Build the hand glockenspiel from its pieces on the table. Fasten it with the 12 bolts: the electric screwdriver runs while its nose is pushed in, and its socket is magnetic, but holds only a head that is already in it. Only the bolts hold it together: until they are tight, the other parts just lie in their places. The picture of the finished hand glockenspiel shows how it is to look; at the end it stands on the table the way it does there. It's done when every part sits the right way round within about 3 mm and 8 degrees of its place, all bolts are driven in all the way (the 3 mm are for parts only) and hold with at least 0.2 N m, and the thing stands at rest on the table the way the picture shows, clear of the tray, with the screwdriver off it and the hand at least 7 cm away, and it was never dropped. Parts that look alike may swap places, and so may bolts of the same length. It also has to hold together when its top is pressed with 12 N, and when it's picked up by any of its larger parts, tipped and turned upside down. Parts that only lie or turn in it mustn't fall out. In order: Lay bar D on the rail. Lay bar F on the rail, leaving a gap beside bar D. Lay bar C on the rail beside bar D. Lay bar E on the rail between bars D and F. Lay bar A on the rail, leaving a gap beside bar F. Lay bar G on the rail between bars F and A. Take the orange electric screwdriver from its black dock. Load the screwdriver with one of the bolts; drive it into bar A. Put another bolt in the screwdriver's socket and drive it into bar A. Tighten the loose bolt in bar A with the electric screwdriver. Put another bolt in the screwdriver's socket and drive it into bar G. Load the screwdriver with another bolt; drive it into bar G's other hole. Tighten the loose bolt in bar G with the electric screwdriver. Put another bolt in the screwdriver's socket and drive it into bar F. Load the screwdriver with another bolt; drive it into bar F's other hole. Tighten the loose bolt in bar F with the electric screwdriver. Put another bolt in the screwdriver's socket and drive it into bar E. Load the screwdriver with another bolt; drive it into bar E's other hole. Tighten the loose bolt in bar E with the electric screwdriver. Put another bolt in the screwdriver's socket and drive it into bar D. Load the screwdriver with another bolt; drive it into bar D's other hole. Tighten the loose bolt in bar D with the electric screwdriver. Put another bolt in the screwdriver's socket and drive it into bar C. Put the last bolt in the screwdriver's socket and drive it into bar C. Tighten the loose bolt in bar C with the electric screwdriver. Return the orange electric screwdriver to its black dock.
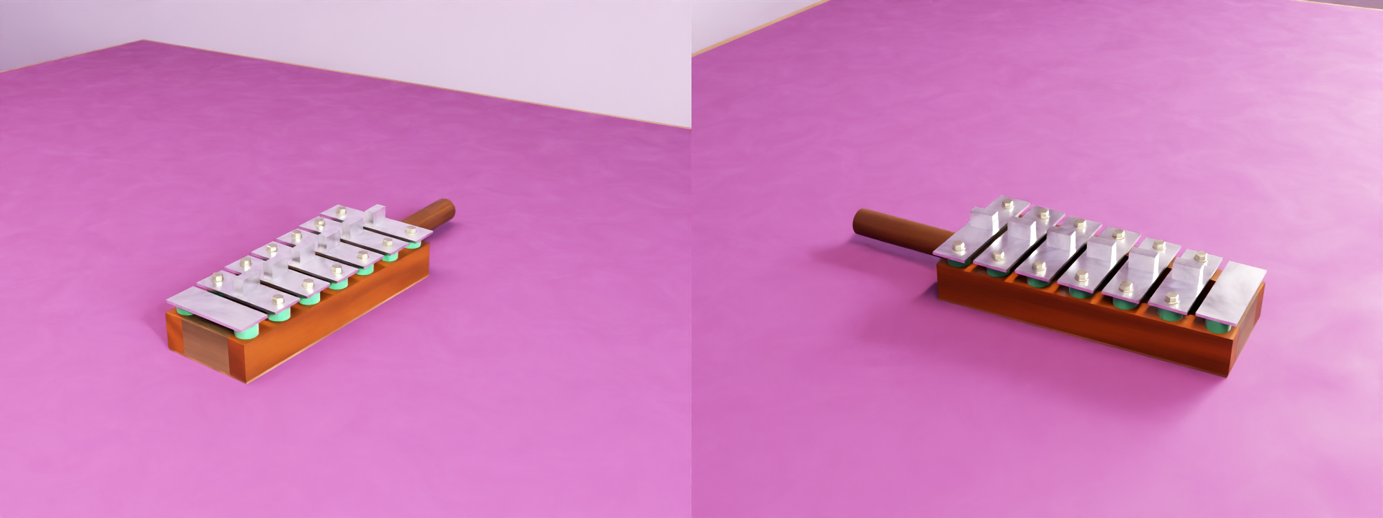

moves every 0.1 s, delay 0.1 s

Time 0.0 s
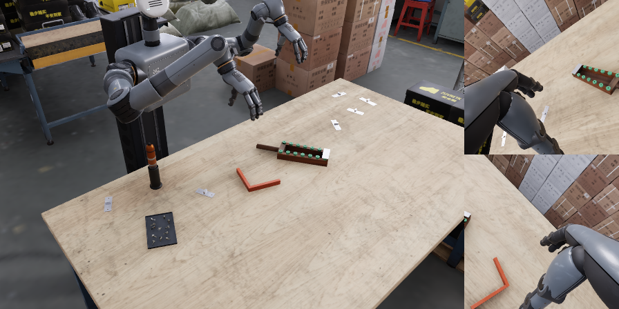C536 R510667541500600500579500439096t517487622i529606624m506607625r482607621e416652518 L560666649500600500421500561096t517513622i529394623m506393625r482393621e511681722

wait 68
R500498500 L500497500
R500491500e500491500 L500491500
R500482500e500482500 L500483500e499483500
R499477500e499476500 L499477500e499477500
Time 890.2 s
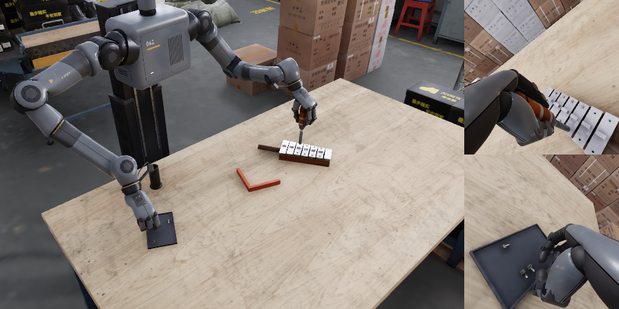C536 R430744476497600502560503420003t517533607i525560609m506544575r487540567e346641510 L571711589500600502425499566021t517475623i525437624m506437625r486457556e500687673

hold
hold
hold
hold
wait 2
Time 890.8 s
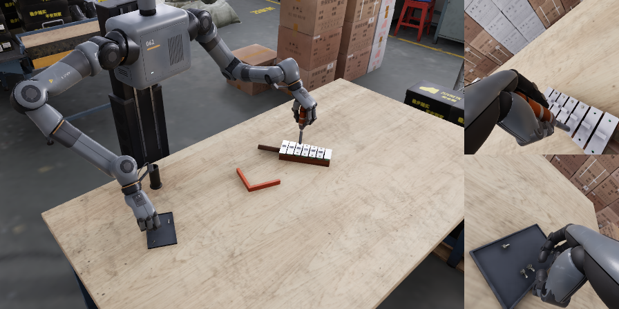C536 R430744476497600502560503420003t517533607i525560609m506544575r487540567e346641510 L571711589500600502425499566021t517475623i525437624m506437625r486457556e499689671

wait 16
L500500500
L500501500
L500503501
L500504501
L500505501
L500506500
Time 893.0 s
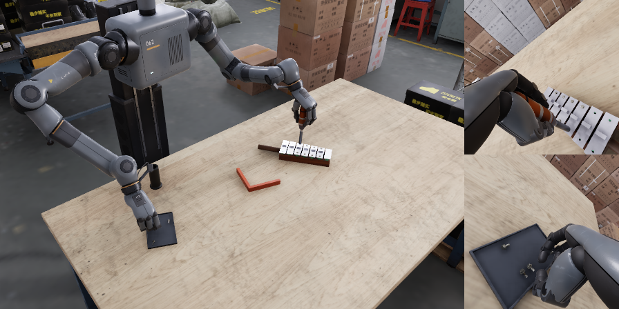C536 R430744476497600502560503420003t517533607i525560609m506544575r487540567e346641510 L571711589500600502425499566021t517475623i525437624m506437624r486457556e498689671

hold
L500505500
hold
L501505501
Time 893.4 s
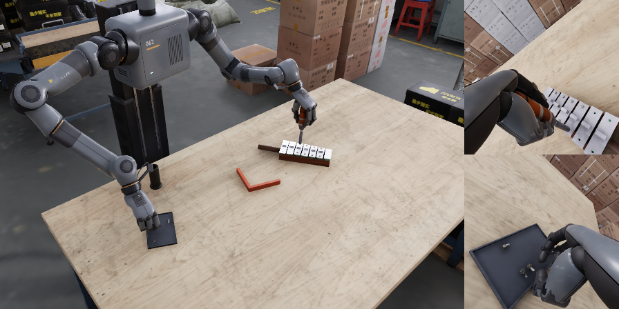C536 R430744476497600502560503420003t517533607i525560609m506544575r487540567e346641510 L571711589500600502425499566021t517475623i525438624m506437624r486457556e498689671

L500505501
hold
L499505501
L499505500
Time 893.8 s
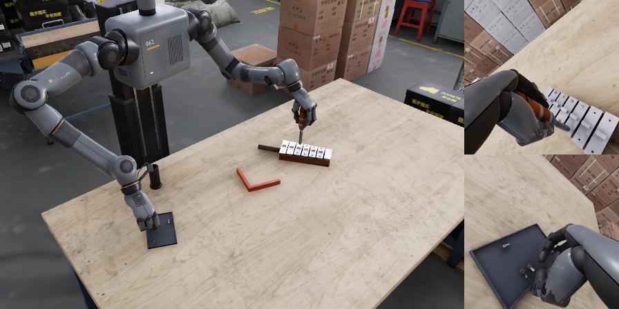C536 R430744476497600502560503420003t517533607i525560609m506544575r487540567e346641510 L571711589500600502425499566021t517475623i525437624m506437624r486457556e498689671

hold
hold
L501505500
hold
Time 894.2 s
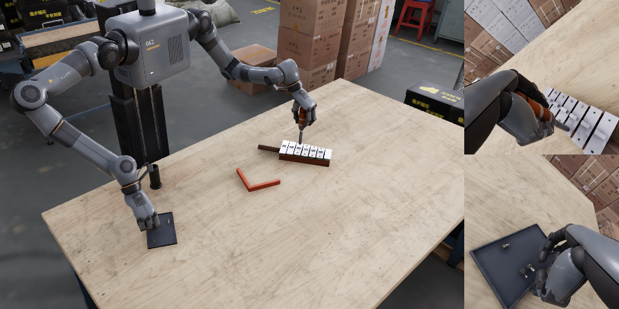C536 R430744476497600502560503420003t517533607i525560609m506544575r487540567e346641510 L570712589501600502425499566021t517475623i525438624m506437624r486457556e498689671

hold
hold
L500504501
L500502501
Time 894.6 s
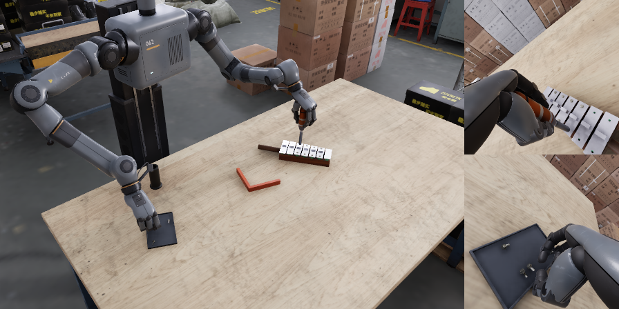C536 R430744476497600502560503420003t517533607i525560609m506544575r487540567e346641510 L571712589500600502425499566021t517475623i525438624m506437624r486457556e498689671

L500500501
L500499500
L500499500
hold
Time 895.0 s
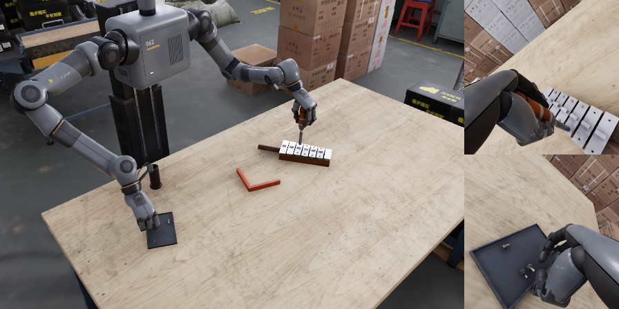C536 R430744476497600502560503420003t517533607i525560609m506544575r487540567e346641510 L571711589500600502425499566021t517475623i525437624m506437624r486457556e498689671

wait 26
Li499513496
hold
hold
hold
hold
hold
hold
L500503500
L500506500
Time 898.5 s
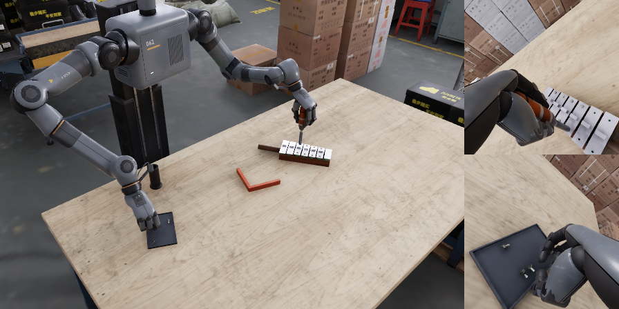C536 R430744476497600502560503420003t517533607i525560609m506544575r487540567e346641510 L571711589500600502425499566021t517475623i525437624m506437624r486457556e498689671

L499508501
L500508501
L500507500
L500507500
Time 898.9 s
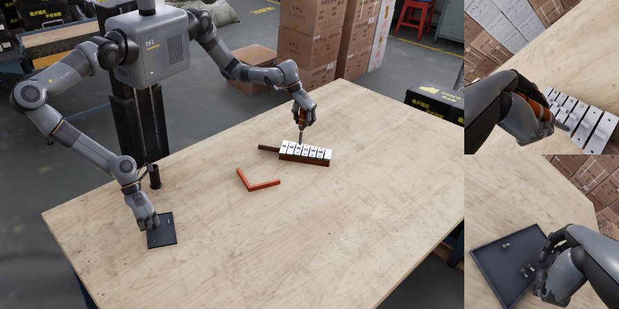C536 R430744476497600502560503420003t517533607i525560609m506544575r487540567e346641510 L571712589501600502425499566021t517475623i525438624m506437624r486457556e498689671

hold
hold
hold
L500507501
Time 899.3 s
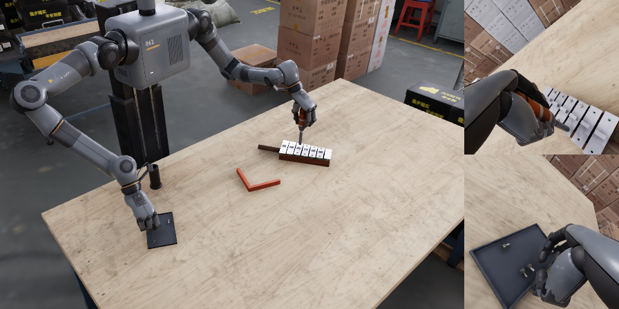C536 R430744477497600502560503420003t517533607i525560609m506544575r487540567e346641510 L571713589501600502425499566021t517475623i525438624m506437624r486457556e498689671

hold
hold
hold
L499507500t500467488i499514495m500517492
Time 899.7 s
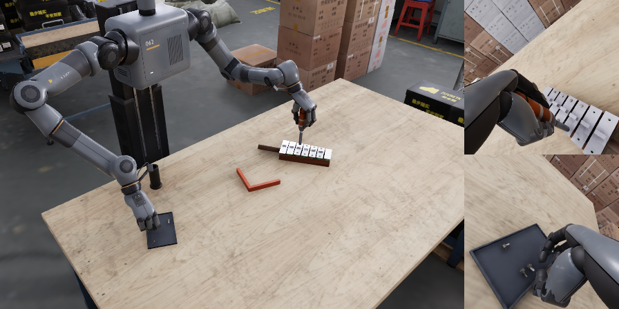C536 R430744477497600502560503420003t517533607i525560609m506544575r487540567e346641510 L571713589501600502424499565020t523475624i525436625m506439624r486457556e498689671

Lt493468488i499516494m500514493
L498507498t491468488i499516494m500513493
Li499515495m500516492
hold
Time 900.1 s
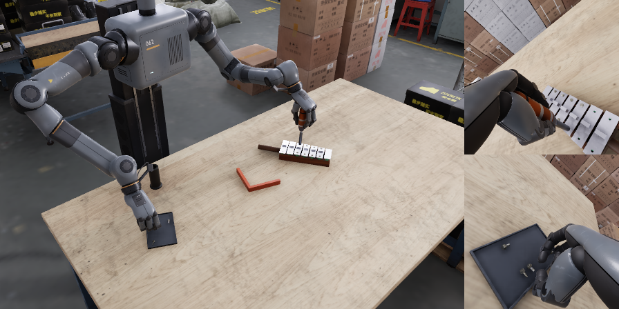C536 R430744476497600502560503420003t517533607i525560609m506544575r487540567e346641510 L570713589501600502424499565021t516475623i525438624m506436624r486457556e498689671

Lt503467488i500512496
L500507501t506467488i500512496m500519491
Li500512496
Li500512496
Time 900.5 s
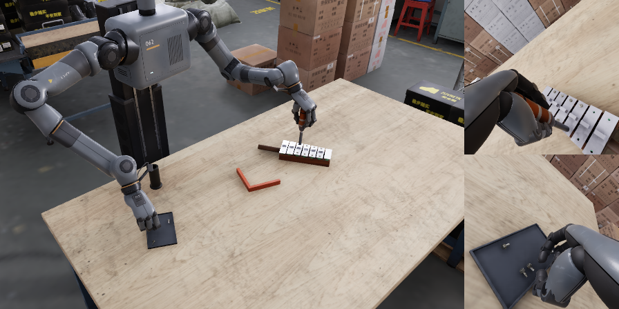C536 R430744477497600502560503420003t517533607i525560609m506544575r487540567e346641510 L570713589501600502425499566021t513475623i525438624m506436624r486457556e498689671

Li500512496
Lt506467488i500512496
Lt507467488i500512496e496503498
Li500512496
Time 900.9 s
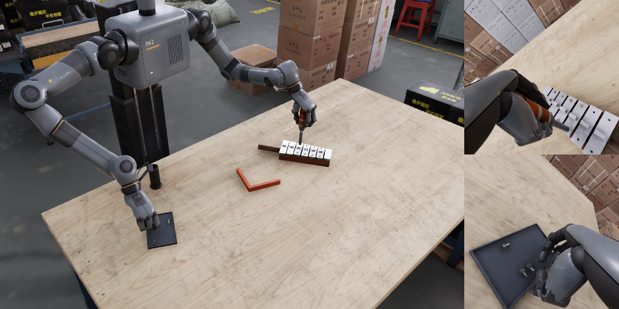C536 R430744477497600502560503420003t517533607i525560609m506544575r487540567e346641510 L571713589501600502425499566021t514475623i525438624m506436624r486457556e497690671

Li500512496
hold
hold
hold
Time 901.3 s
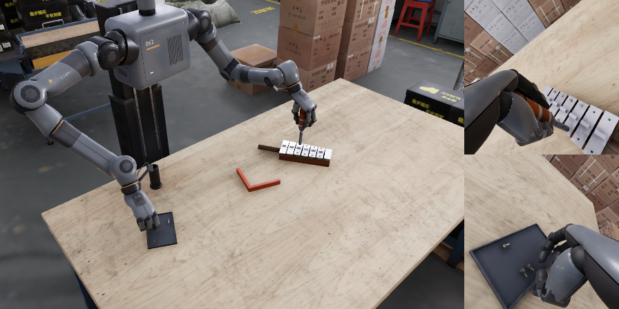C536 R430744477497600502560503420003t517533607i525560609m506544575r487540567e346641510 L571713589501600502425499566021t515475623i525438624m506436624r486457556e497690670

hold
hold
Lm500518492
hold
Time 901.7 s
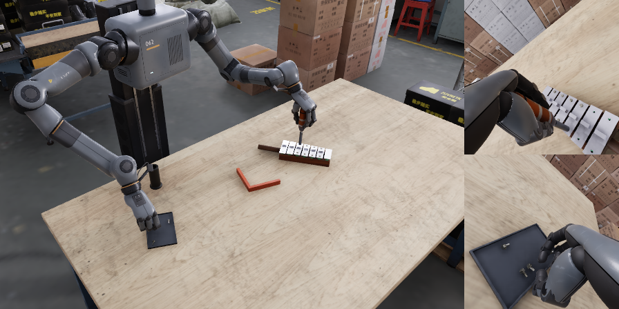C536 R430744477497600502560503420003t517533607i525560609m506544575r487540567e346641510 L571713589501600502425499566021t515475623i525438624m506436624r486457556e497690670

hold
Lt506467488
hold
hold
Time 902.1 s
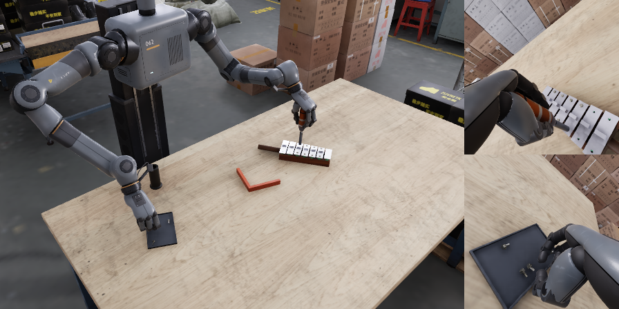C536 R430744477497600502560503420003t517533607i525560609m506544575r487540567e346641510 L571713589501600502425499566021t516475624i525438624m506436624r486457556e497690670

hold
hold
hold
hold
